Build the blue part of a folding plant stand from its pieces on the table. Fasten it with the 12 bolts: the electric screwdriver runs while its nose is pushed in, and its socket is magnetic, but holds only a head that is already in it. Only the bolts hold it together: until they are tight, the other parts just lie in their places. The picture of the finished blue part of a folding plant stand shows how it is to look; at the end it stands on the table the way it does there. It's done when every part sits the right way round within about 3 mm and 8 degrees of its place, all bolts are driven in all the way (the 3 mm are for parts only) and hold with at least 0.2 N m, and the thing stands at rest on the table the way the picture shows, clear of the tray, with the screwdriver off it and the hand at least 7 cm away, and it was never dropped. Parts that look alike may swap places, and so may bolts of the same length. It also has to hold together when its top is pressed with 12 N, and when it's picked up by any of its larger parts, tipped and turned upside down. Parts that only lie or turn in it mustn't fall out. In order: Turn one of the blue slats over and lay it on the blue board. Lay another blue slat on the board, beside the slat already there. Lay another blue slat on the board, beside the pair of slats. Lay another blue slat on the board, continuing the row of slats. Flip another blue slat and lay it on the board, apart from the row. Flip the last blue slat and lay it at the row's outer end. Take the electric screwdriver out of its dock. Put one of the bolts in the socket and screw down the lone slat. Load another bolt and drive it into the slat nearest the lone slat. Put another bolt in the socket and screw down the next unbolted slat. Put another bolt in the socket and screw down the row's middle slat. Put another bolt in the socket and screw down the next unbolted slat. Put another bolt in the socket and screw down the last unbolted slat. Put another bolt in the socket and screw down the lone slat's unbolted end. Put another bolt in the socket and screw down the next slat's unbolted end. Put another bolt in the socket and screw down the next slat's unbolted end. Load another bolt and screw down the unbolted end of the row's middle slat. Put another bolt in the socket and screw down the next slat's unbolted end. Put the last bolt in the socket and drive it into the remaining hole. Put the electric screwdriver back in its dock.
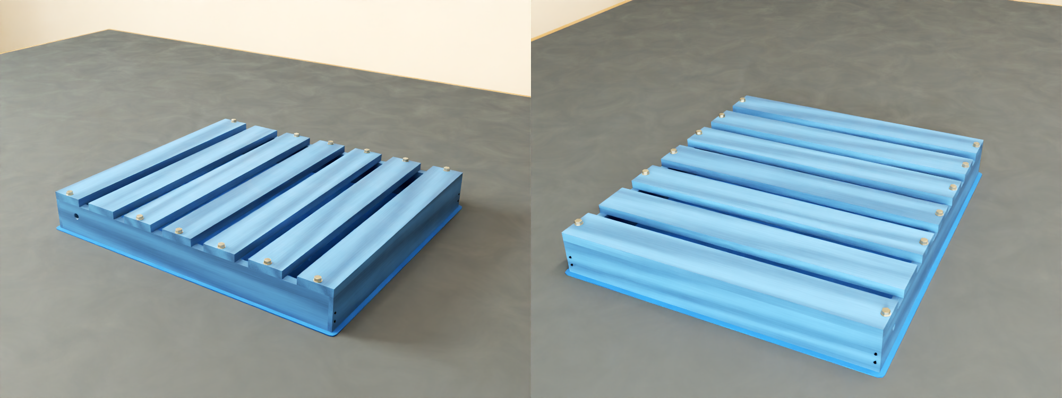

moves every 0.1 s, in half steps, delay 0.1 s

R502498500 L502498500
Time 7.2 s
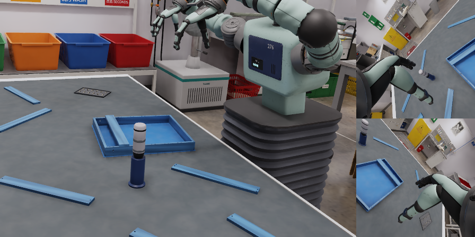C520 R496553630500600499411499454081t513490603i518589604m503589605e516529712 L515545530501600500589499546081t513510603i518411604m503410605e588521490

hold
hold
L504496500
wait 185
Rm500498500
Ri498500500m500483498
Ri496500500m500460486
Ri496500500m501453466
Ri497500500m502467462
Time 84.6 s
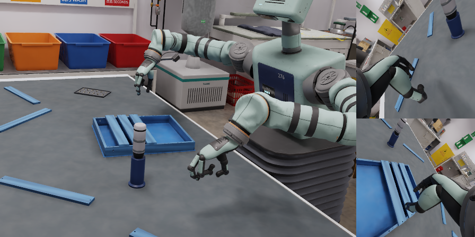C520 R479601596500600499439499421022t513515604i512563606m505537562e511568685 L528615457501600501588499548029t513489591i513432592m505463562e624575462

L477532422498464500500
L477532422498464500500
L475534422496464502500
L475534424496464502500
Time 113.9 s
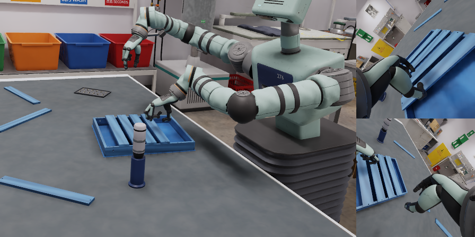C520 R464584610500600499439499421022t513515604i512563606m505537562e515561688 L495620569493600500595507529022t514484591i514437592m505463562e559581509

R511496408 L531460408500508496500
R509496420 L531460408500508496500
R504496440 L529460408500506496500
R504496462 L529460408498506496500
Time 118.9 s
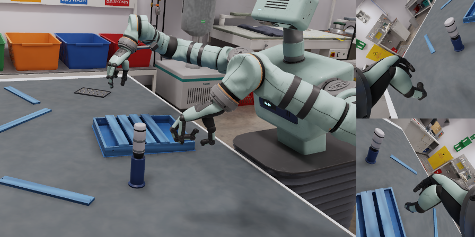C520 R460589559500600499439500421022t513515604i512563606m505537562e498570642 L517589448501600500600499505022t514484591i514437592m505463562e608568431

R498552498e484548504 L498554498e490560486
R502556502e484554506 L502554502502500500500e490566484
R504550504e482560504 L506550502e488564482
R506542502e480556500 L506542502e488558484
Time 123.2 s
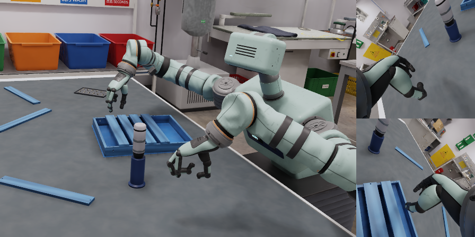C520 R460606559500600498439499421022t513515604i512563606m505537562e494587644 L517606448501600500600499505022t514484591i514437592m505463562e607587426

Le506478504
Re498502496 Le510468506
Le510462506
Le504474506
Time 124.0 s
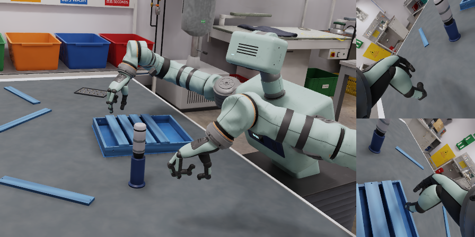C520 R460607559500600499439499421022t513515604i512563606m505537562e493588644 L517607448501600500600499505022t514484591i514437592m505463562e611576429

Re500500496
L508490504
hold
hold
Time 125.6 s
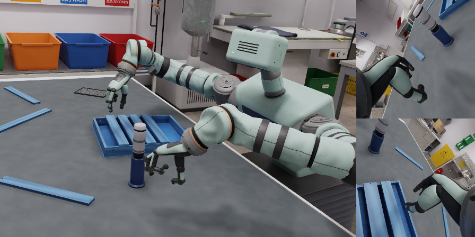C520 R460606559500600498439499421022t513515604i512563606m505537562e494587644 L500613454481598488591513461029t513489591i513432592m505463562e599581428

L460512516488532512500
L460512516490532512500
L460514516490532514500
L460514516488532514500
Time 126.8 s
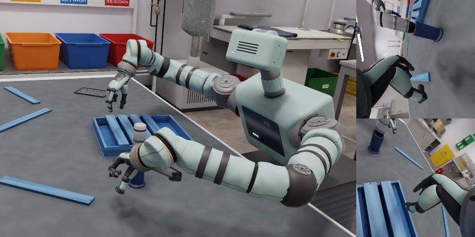C520 R460606559500600498439499421022t513515604i512563606m505537562e494587644 L470624464446584492534513407029t513489591i513432592m505463562e571599438

L462514514488532512500
L460512514488530512500
L460512514488530514500
L462512514488530514500
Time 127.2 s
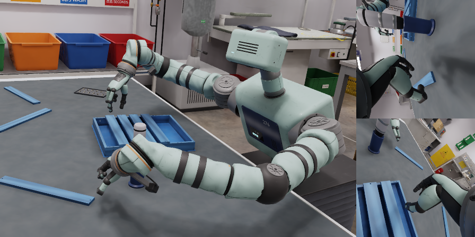C520 R460606559500600498439499421022t513515604i512563606m505537562e494587644 L461627467437578499509506401029t513489591i513432592m505463562e559603447

L464512514488526512500
L472508512490522510500
L484504508494514506500
L494500504496508504500
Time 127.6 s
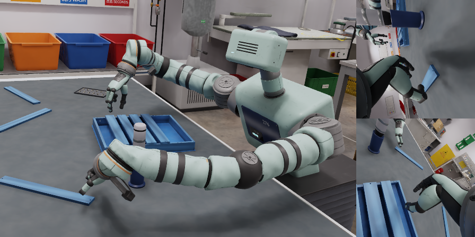C520 R460606559500600498439499421022t513515604i512563606m505537562e494587644 L453630470432573507490500400029t513489591i513432592m505463562e549601460

hold
L506496502
hold
hold
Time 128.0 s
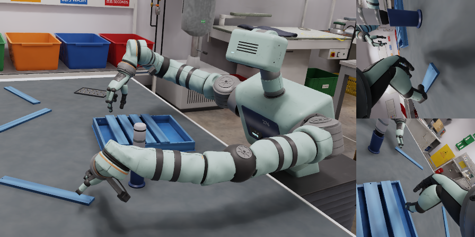C520 R460606559500600498439499421022t513515604i512563606m505537562e494587644 L453630470432573507489499401029t513489591i513432592m505463562e548600462

hold
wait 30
L506500500
L506506500
L506516502
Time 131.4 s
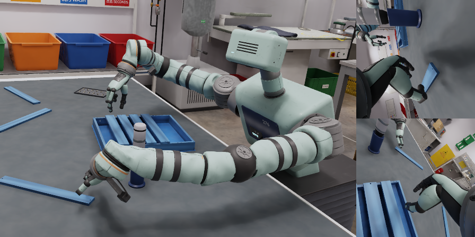C520 R460606559500600498439499421022t513515604i512563606m505537562e494587644 L453631469432573507490499401029t513489591i513432592m505463562e547600462

L506528502
L506530502
L508528502
L508524502
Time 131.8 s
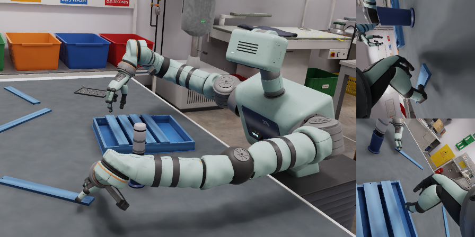C520 R460606559500600498439499421022t513515604i512563606m505537562e494587644 L452637469432573507490499401029t513489591i513432592m505463562e547603464

L508516502
L508508502
L508502500t499500500
L508502500
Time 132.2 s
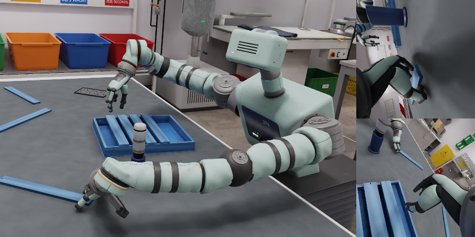C520 R460606559500600498439498421022t513515604i512563606m505537562e494587644 L452641469432573506490499401029t512489591i513432592m505463562e546604465

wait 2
Lt501500500i500501500
hold
Lt502496500i501504500
Lt502491500i501509500
Lt503488500i502512500
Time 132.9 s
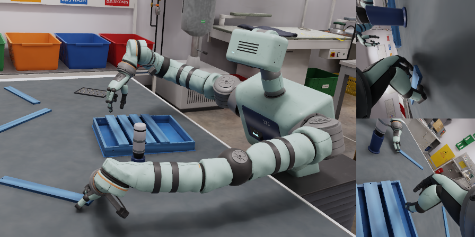C520 R460606559500600498439498421022t513515604i512563606m505537562e494587644 L452641470432573507490499401026t512486591i513433592m505463562e546604465

Li502512500
Lt502494500i501508500
Lt500503500i500502499
Lt500503499i501505498m500500498
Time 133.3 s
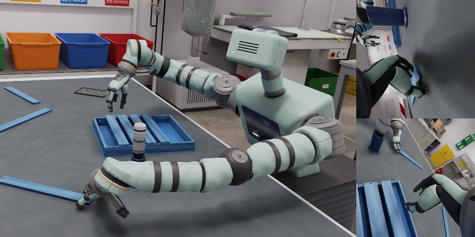C520 R460606559500600498439498421022t513515604i512563606m505537562e494587644 L452640470432573507490500401017t513480591i513438592m505463562e546604465

Lt500500499i501507497m500500497
Lt501498499
L508502498t501495499i501509498m500500497
L508502498498500500500
Lt501494499m500500497
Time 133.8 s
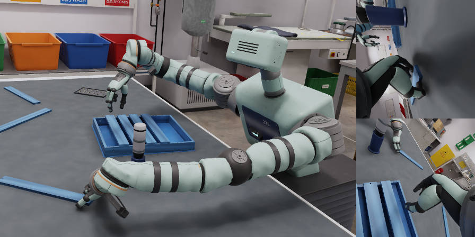C520 R460606559500600498439498421022t513515604i512563606m505537562e494587644 L452641470432573507490499401018t513482590i514440591m505463558e546604465

hold
Li501509498m500500497
hold
Lm500500498
Lm500499498
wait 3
L510502498
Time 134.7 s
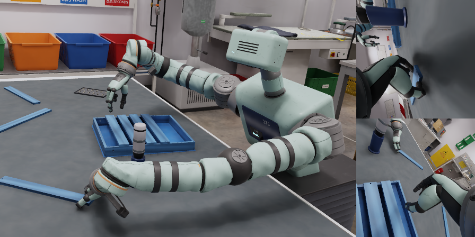C520 R460606559500600498439498421022t513515604i512563606m505537562e494587644 L452641470432573507489499401018t513481590i514440591m505462553e546604465

L516500496500496498500
L524500494500494496500t501494498
L532500492500492494500
L538500492502490494500e538512452
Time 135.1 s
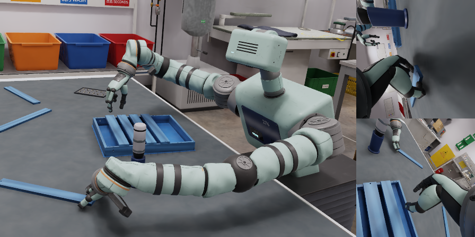C520 R460606559500600498439498421022t513515604i512563606m505537562e494587644 L455640469433575505493500400018t513481590i514440592m505462553e552608457

L546500492502486492500
L552500490502484490500
L554498490504484488500
L554498490504484488500
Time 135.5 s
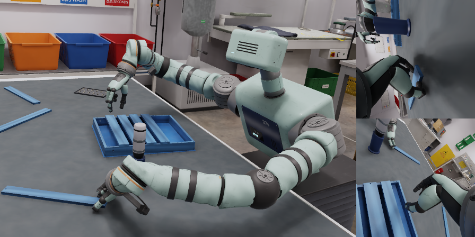C520 R460606559500600498439498421022t513515604i512563606m505537562e494587644 L464641467438579498504501400017t513481590i514440592m505462553e564609444

L556498488504484488500
L556498490504482488500
L554498490504482488500
L554498490504484488500t501495499
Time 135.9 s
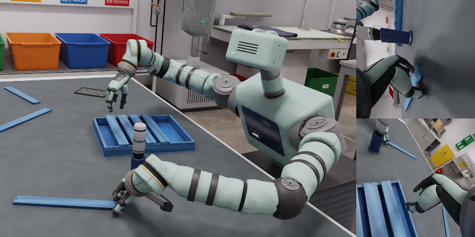C520 R460606559500600498439498421022t513515604i512563606m505537562e494587644 L476641465446584492518503402017t513481590i514440592m505462553e575607436

L554498490506484488500t501494499
L552498490506482488500t501495499
L552498490504482488500
L554500490504484488500
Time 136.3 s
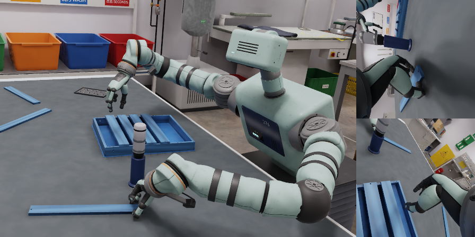C520 R460606559500600498439498421022t513515604i512563606m505537562e494587644 L489641462456589488534504406017t513481590i514441592m505462553e586603431

L554500490504484488500
L554498490504482488500
L554500490504482488500
L552500490504482488500e536476492
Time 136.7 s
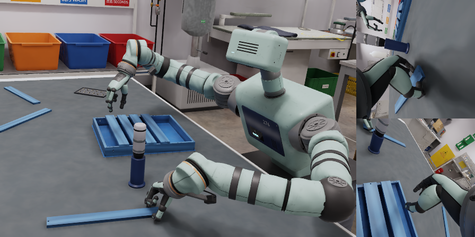C520 R460606559500600498439499421022t513515604i512563606m505537562e494587644 L500641460464592485545503411017t513481590i514440592m505462553e596599427

L552500490504484488500
L550500488504484488500
L546500490502484488500t501494498
L542502492502486490500
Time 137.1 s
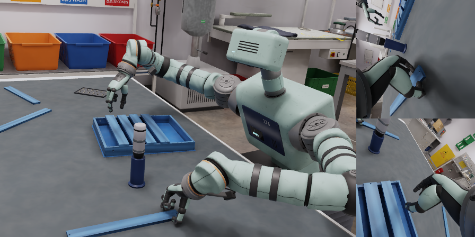C520 R460606559500600498439499421022t513515604i512563606m505537562e494587644 L511641458474595484557501418018t513481591i514441592m505462553e605593426

L536502494502488492500
L528502494502492494500
L518504494502496494500
L512504496500496496500
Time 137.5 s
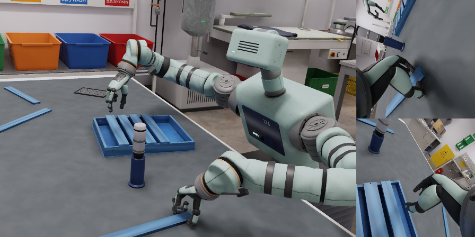C520 R460606559500600498439498421022t513515604i512563606m505537562e494587644 L518641457480597484563500422017t514481590i514440592m505462553e610590426

hold
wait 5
Lt500495499
Lt500498499i500504499
Lt500501500i500500501
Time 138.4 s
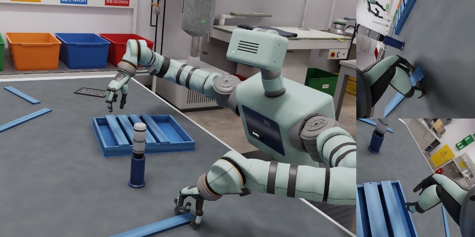C520 R460606559500600498439498421022t513515604i512563606m505537562e494587644 L519641457481597484565499424018t513481590i514440591m505462553e611590426

Li500499500
Lt500502500i500498500
Lt500503500i500498500
Lt499505500i499496501
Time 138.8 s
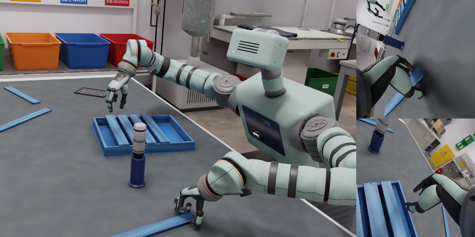C520 R460606559500600498439499421022t513515604i512563606m505537562e494587644 L519641456482597483565499424020t513483590i514438590m505462553e611590426

Lt498507500i499493501m500501504
Lt498507500i499492501m500500505
Lt499506500i499492501m500500505
Lt501505500i499493502m500500505
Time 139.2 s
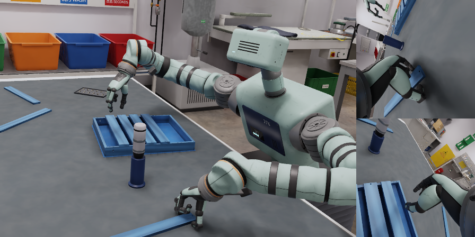C520 R460606559500600498439498421022t513515604i512563606m505537562e494587644 L519641457482597483564499424029t511489590i513433590m505462558e611590426

Li499494502m500501504
Lt502503500m500501503
Lt502500500i500499501
Lt501496500i500504500
L500498500t502493499i501507499m500500497
L500490500t501492499i501508499
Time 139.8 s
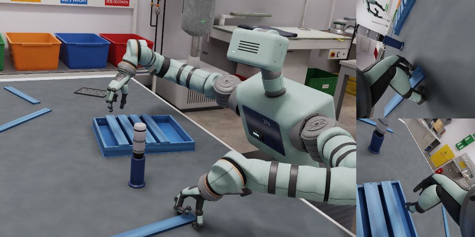C520 R460606559500600498439499421022t513515604i512563606m505537562e494587644 L519641457482597483564499423027t512488591i513434591m505464561e611590426

L500476502t501494499i500505499
L500460502t500504500i499495501m500500503
L500454502
L500452500
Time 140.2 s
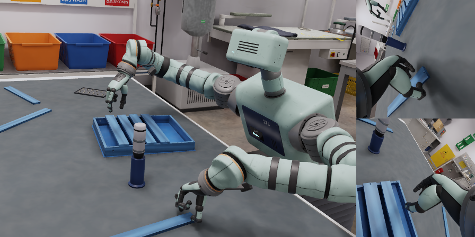C520 R460606559500600498439498421022t513515604i512563606m505537562e494587644 L519635457482597483564499423024t513486590i513436591m505464561e611588426

L502466500
hold
hold
hold
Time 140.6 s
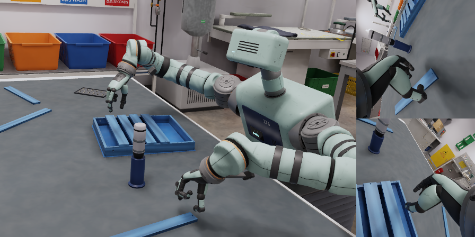C520 R460606559500600498439499421022t513515604i512563606m505537562e494587644 L519630457482597483564499423028t513489590i513433591m505463562e611586426

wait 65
L500496500
L496496496502502498500
L488496492504502496500
L474498484504504494500
